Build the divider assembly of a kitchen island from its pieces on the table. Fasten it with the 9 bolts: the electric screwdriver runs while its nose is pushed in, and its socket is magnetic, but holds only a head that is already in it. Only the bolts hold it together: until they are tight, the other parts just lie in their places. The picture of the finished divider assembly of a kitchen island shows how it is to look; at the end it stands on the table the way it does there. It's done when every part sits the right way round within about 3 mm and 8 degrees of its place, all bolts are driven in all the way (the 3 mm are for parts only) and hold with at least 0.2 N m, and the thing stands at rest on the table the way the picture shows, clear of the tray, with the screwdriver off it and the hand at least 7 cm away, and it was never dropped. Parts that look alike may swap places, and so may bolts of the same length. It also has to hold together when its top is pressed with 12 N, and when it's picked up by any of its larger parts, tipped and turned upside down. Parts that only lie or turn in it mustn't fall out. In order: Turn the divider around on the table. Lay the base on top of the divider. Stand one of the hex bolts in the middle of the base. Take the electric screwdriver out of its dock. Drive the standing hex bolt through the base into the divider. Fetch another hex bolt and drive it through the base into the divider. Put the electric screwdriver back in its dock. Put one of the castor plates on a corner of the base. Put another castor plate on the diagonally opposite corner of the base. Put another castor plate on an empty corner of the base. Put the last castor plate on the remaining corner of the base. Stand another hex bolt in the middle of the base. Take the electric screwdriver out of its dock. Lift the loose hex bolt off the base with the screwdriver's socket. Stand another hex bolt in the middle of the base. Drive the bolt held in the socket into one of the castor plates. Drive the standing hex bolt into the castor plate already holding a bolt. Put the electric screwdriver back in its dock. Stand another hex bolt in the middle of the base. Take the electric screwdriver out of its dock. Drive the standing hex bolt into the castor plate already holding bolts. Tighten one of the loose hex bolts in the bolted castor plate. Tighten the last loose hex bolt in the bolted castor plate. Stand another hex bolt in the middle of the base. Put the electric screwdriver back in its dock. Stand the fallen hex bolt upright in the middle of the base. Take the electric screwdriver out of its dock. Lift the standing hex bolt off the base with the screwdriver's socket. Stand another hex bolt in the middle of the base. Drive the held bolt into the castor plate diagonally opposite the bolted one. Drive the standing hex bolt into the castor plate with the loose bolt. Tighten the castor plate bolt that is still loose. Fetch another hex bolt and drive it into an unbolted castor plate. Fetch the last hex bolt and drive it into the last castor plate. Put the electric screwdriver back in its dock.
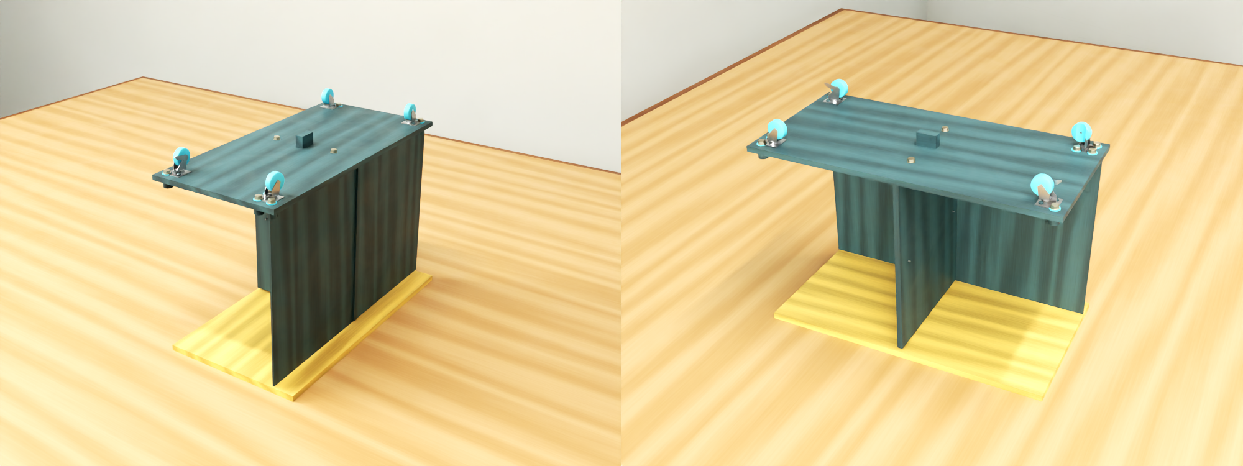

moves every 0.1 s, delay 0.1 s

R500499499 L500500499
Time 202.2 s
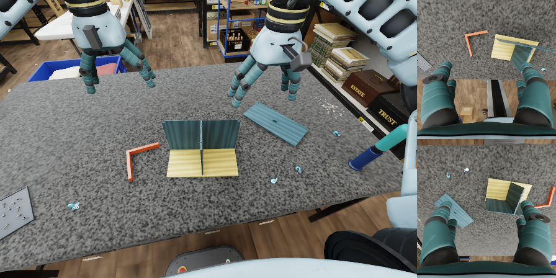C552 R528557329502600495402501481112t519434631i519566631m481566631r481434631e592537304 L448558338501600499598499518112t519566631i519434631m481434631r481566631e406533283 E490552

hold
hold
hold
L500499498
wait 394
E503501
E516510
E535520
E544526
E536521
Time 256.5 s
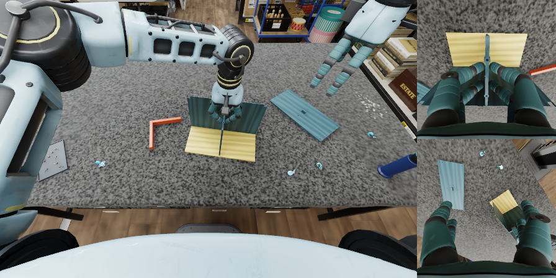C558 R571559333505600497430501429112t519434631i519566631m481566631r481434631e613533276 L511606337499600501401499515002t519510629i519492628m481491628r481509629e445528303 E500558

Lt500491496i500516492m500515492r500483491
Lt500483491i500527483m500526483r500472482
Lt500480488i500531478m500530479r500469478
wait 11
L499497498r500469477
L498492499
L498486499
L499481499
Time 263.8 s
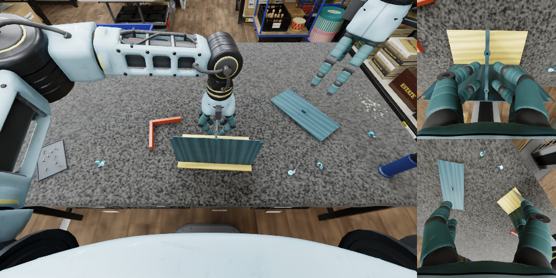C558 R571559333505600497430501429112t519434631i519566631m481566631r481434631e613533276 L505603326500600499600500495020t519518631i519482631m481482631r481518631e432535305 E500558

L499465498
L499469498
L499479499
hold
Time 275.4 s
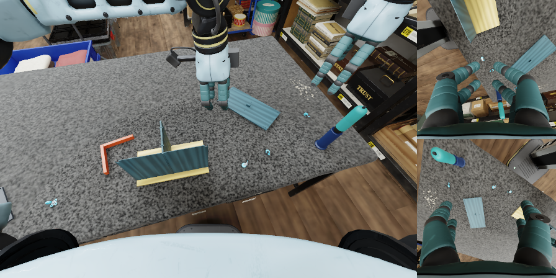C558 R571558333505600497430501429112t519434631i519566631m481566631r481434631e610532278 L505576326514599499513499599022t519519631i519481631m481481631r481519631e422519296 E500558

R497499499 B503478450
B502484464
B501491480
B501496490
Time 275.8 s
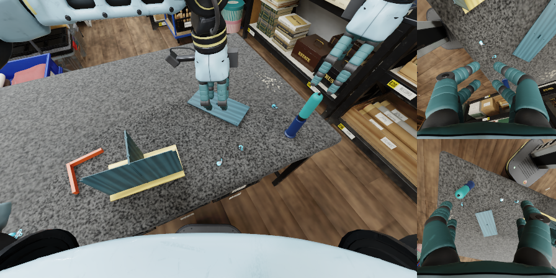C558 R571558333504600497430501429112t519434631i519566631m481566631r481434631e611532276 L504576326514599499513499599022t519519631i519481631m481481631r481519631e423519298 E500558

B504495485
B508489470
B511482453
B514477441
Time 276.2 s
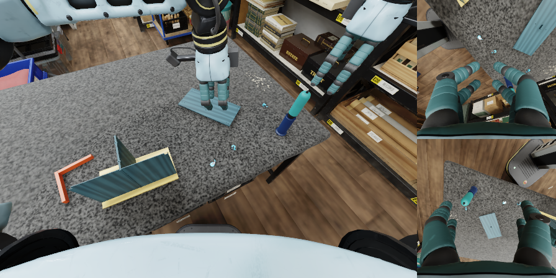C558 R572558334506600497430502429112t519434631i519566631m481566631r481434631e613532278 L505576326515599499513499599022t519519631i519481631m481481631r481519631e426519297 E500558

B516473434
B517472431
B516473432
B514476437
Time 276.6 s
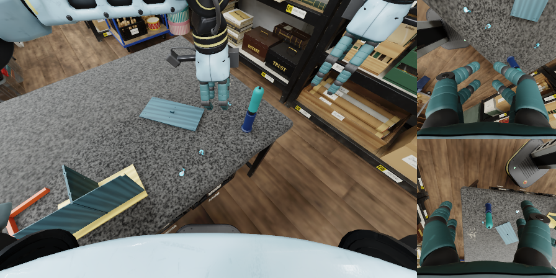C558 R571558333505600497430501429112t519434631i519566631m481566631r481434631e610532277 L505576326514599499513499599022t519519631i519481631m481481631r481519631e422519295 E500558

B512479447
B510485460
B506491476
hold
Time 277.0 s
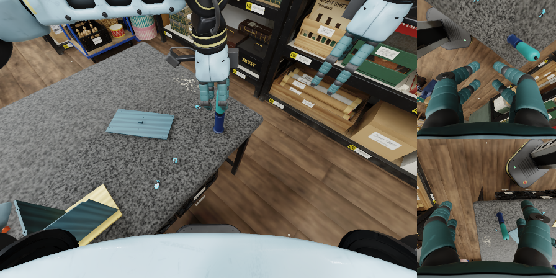C558 R571558333504600497430501429112t519434631i519566631m481566631r481434631e611532276 L504576326514599499513499599022t519519631i519481631m481481631r481519631e423519297 E500558

L496499498
hold
hold
hold
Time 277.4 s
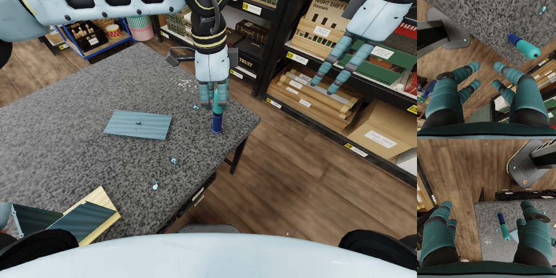C558 R571558333505600497430502429112t519434631i519566631m481566631r481434631e614532276 L505576326515599499513499599022t519519631i519481631m481481631r481519631e426519299 E500558

hold
hold
hold
hold
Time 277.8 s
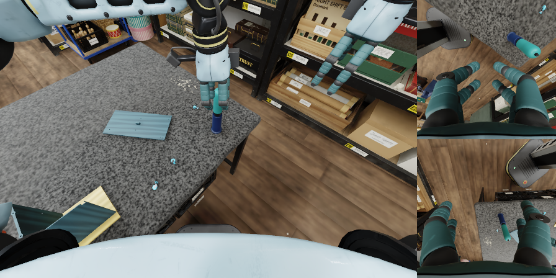C558 R571558333505600497430501429112t519434631i519566631m481566631r481434631e613532276 L505576326514599499513499599022t519519631i519481631m481481631r481519631e425519298 E500558

hold
hold
hold
hold
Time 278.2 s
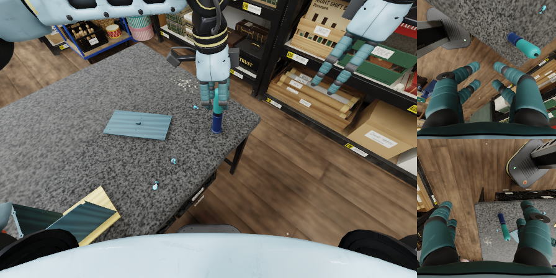C558 R571558333505600497430501429112t519434631i519566631m481566631r481434631e613532276 L505576326514599499513499599022t519519631i519481631m481481631r481519631e426519299 E500558

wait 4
L498500499t500504500i500496500m500496500r500504500
L489501503
L477503509500500501500t500505500i500495500m500495500r500505500
L461506515500500502500t500507500i500492500m500492500r500508500
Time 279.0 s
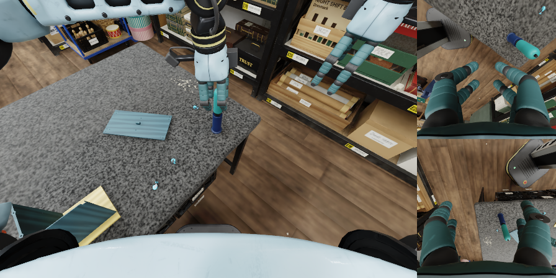C558 R571558333505600497430501429112t519434631i519566631m481566631r481434631e613532276 L503576326514599499513499599028t519522631i519478631m481478631r481522631e425519298 E500558

L448508520500500503500t500505500i500495500m500495500r500505500
L440509523501500503500t500511500i500488500m500489500r500512500
L436510525501501503500t500504500i500495500m500495500r500505500
L435510524501501504500t500513500i500486500m500486500r500514500
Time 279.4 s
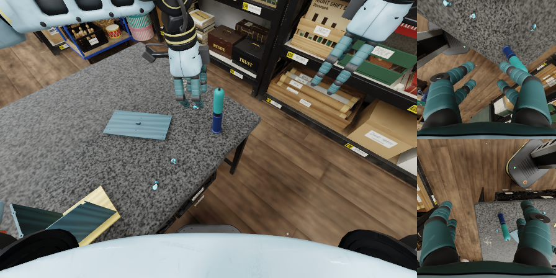C558 R571558333505600497430501429112t519434631i519566631m481566631r481434631e613532276 L488579333512599500513499599045t519531631i519470631m481470631r481530631e416522297 E500558

L435510524500501504500t500504500i500495500m500495500r500505500
L435510524500500504500t500515500i500485500m500485500r500515500
L435510525500500504500t500504500i500496500m500496500r500504500e476508488
L435511525501500504500t500514500i500485500m500485500r500515500
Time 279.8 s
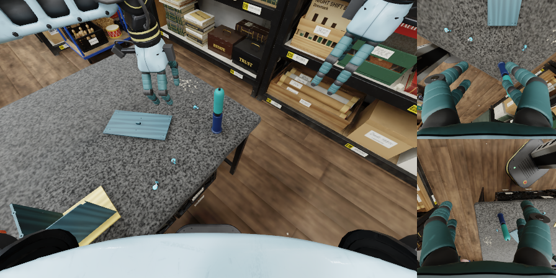C558 R571558333505600497430501429112t519434631i519566631m481566631r481434631e613532276 L467582341509600500514499599066t519542631i519459632m481460631r481541631e405526293 E500558

L437511525501500505500t500504500i500495500m500495500r500505500
L439513525t500515500i500484500m500484500r500516500
L441516524501501504500t500505500i500495500m500494500r500506500
L444520523501501504500t500515500i500484500m500484500r500516500
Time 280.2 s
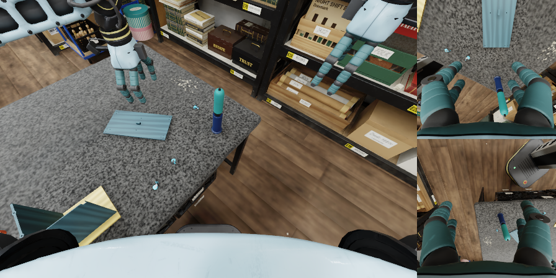C558 R571558333505600497430501429112t519434631i519566631m481566631r481434631e613533276 L448586350505600500514500599089t519553632i519448632m481448632r481552632e399529289 E500558

L447525522501501504500t500511499i500488499m500488499r500512499
L450531520501500503500
L453536518i500495499
L455543517t500501500m500498500r500502500
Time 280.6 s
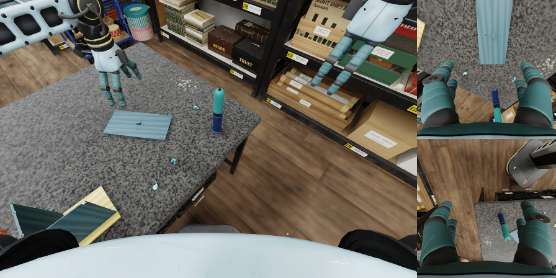C558 R571558333505600497430501429112t519434631i519566631m481566631r481434631e613532276 L431595357502600500515500599112t519565631i519435631m481436631r481565631e396533288 E500558

L457549516
L460554516
L463558515
L465558515
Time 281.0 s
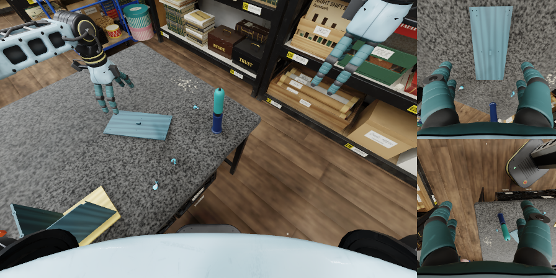C558 R571558333505600497430501429112t519434631i519566631m481566631r481434631e613533275 L417610362502600500515500599112t519566631i519434631m481434631r481566631e395540289 E500558

L466557514
L472548512
L478538508
L487524505
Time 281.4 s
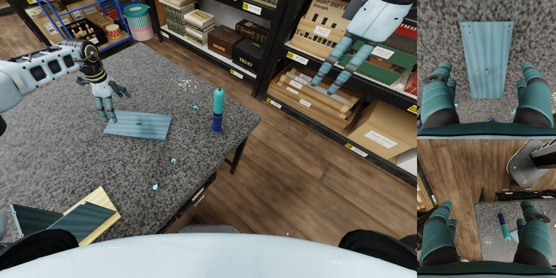C558 R571558333505600497430501429112t519434631i519566631m481566631r481434631e613532275 L407627366502600499515500599112t519566631i519434631m481434631r481566631e398549292 E500558

hold
hold
hold
hold
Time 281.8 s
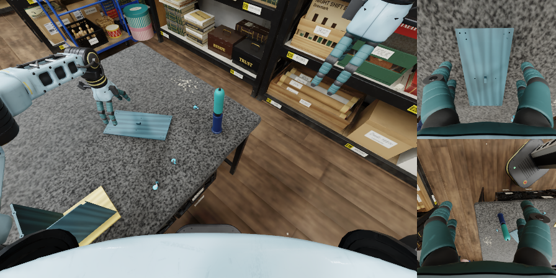C558 R571558333505600497430501429112t519434631i519566631m481566631r481434631e613532275 L405632368501600500515499599112t519566631i519434631m481434631r481566631e400553294 E500558

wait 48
L502500498t500495500i500507500m500505500r500493500
L508504497i500510500r500490500
L516508495t500488500i500512500m500511500r500488500e504499503
L526511493500499500500t500488500i500511500m500511500r500489500
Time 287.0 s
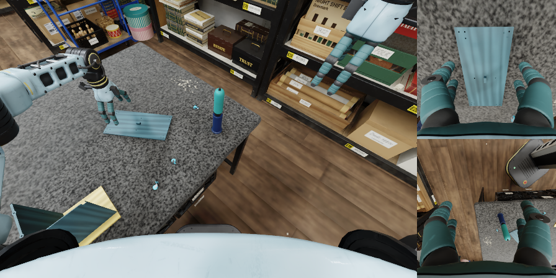C558 R571558333505600497430501429112t519434631i519566631m481566631r481434631e613533275 L406633368501600501515499599104t519561631i519441631m481438631r481559631e400553294 E500558

L533512492t500488500i500511500m500511500r500489500
L537513491t500489500i500511500m500511500r500489500
L538513491500499500500t500488500i500511500m500511500r500489500
L534512492t500488500i500511500m500511500r500489500
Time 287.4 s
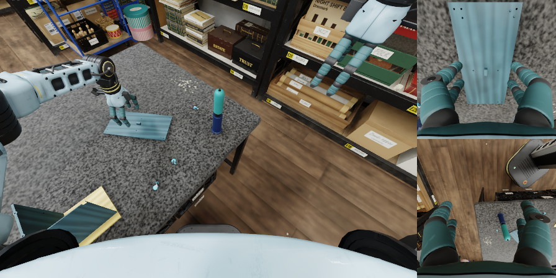C558 R571559333505600497430501429112t519434631i519566631m481566631r481434631e613533275 L416638365501600501514499599077t519547631i519453631m481451631r481547631e401553294 E500558

L527510493t500488500i500511500m500511500r500489500
L517506495t500488500i500511500m500511500r500489500
Lt500488500i500512500m500511500r500488500
Lt500488500i500512500m500512500r500488500
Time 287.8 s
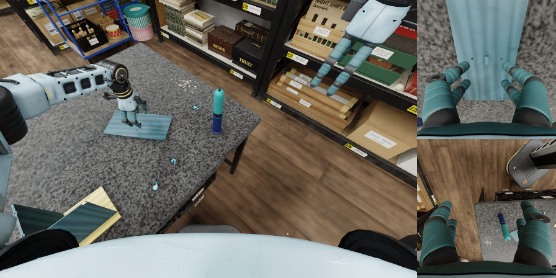C558 R571559333505600497430501429112t519434631i519566631m481566631r481434631e613533275 L424641364501600501513499599051t519532631i519465632m481463631r481535632e403554295 E500558

Lt500489500i500512500m500512500r500488500
Lt500494500i500508500m500513500r500494500
Lt500496500i500506500m500506500r500494500
Li500505500m500506500r500495500
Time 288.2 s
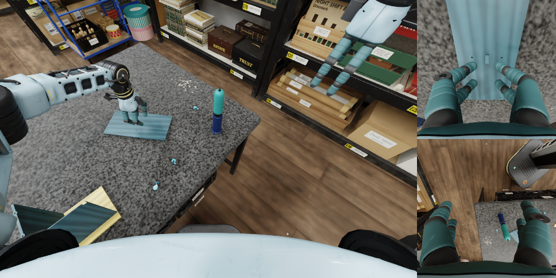C558 R571559333505600497430501429112t519434631i519566631m481566631r481434631e613533275 L425641364501600501513499599027t519521631i519477632m481477632r481523632e403554295 E500558

Lt500496499i500506498m500504498r500494498
Lt500499500i500502500m500503500r500498500
Lr500499500
hold
Lt500501500
hold
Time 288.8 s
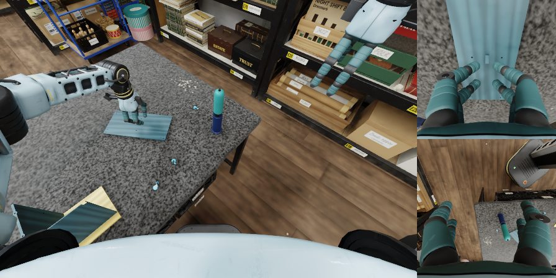C558 R571559333505600497430501429112t519434631i519566631m481566631r481434631e613533275 L424641364501600501513499599022t519519631i519481632m481481632r481519631e403554295 E500558

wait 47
L500503499
L500511499
L500517499
L500519499
L499517499501500500500
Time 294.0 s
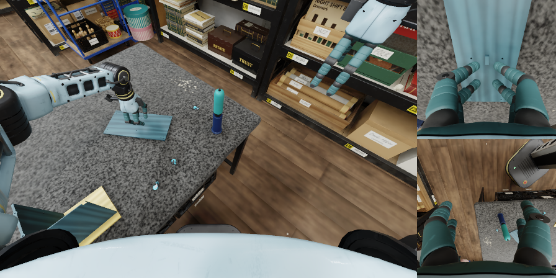C558 R571559333505600497430501429112t519434631i519566631m481566631r481434631e613533275 L425644364501600500513500599022t519519631i519481632m481481632r481519631e404555296 E500558

L499514499
L499510498
hold
hold
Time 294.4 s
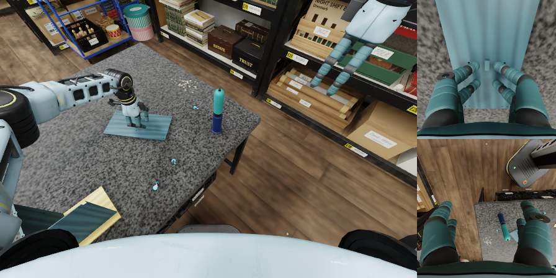C558 R571559333505600497430501429112t519434631i519566631m481566631r481434631e613533275 L424649364501600501513499599022t519519631i519481632m481481632r481519631e405558296 E500558

L500501499
L500500499
hold
hold
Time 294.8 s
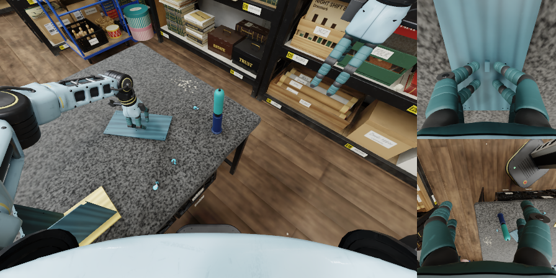C558 R571559333505600497430501429112t519434631i519566631m481566631r481434631e613533275 L424649364501600501513499599022t519519631i519481632m481481632r481519631e405558296 E500558

hold
L500500499
L501500499
hold
L501500499
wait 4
Li500500499m500500499
hold
L500501499
hold
hold
hold
Lr500501500
hold
hold
hold
Lt500498500i500501500m500501500r500498500
Lt500495500i500504500m500504500r500495500
hold
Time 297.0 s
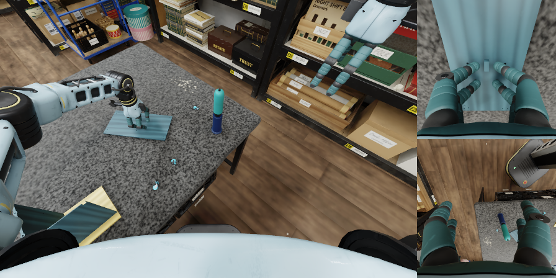C558 R571559333505600497430501429112t519434631i519566631m481566631r481434631e613533275 L425650364501600501513498599022t519519631i519481631m481481631r481519631e406559297 E500558

Lt500495500r500495500
Lt500495500i500504500m500504500r500495500
Lt500495500r500495500
L499501498t500495500i500504501m500504501r500495500
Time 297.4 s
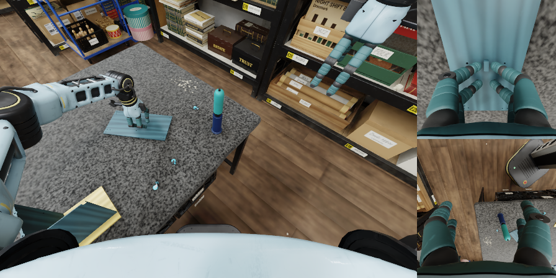C558 R571559333505600497430501429112t519434631i519566631m481566631r481434631e613533275 L425650364501600501513498599012t519514631i519485631m481485631r481513631e406559296 E500558

Lt500495500i500504500m500504500r500495500
Lt500499500i500504500m500504500r500495500
Li500505500m500505500r500495500
Li500501500m500504500
